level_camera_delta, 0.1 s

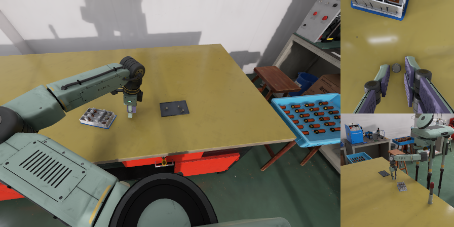R -195 510 427, -24 97 -1, -2 0 100, 22. Base. Camera 545, 0 77 63, 100 0 0

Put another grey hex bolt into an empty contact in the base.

R499500500502492483500
